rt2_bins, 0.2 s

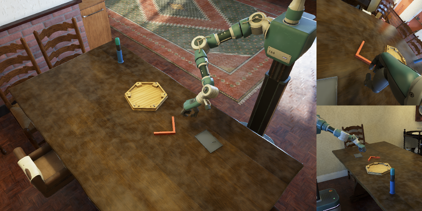R 559 -201 854, 3 3 -100, 70 -72 0, 5, tips 18 33 107, 18 61 108, 7 44 74, -10 40 66, -22 40 59. Base. Camera 1360 421 2011, -46 -52 -72, -73 68 -2

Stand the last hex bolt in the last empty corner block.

0 133 156 128 130 125 101 242 128 128 128 128 128 128 128 128 128 128 128 128 128 128 128 128 128 128
